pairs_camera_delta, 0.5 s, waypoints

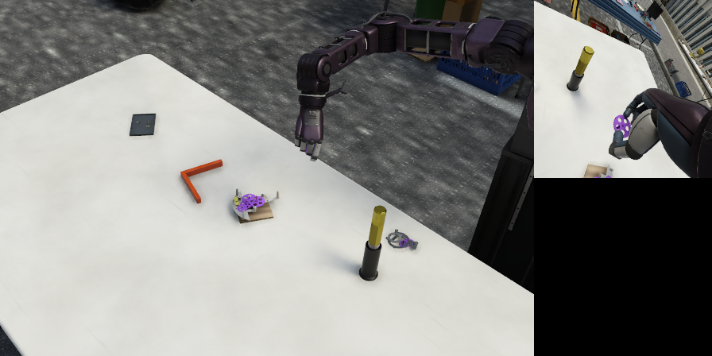R 109 -61 1398, -4 65 76, -5 76 -65, 15, tips 14 20 91, 14 58 91, 5 37 56, -8 35 50, -18 34 46. Base. Camera 1164, 1 -75 -66

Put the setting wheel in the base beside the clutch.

position x=-1 y=+0 z=+1 grip=-3 thumb thumb_x=+0 thumb_y=+2 thumb_z=-1 index index_x=+0 index_y=-2 index_z=-1 middle middle_x=+0 middle_y=+0 middle_z=+0 ring ring_x=+0 ring_y=+0 ring_z=+0 little little_x=-1 little_y=+0 little_z=-1 | base forward=-14 left=-101 turn_left=+0.0
